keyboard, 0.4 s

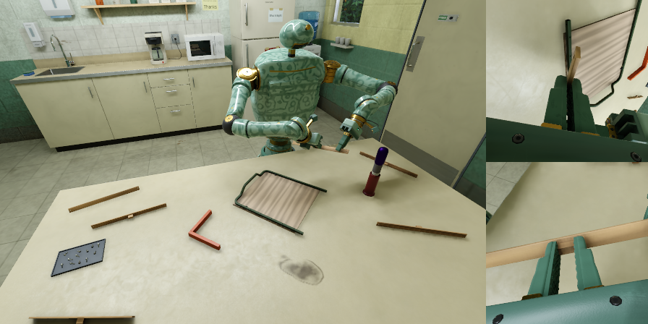R 322 543 936, 62 64 45, 70 -19 -69, 17. L 404 530 880, -52 77 -37, -62 -64 -45, 4. Base. Camera 692, -2 55 83, 100 3 0

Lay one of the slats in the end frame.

R> d1 r1 x6 L> z16
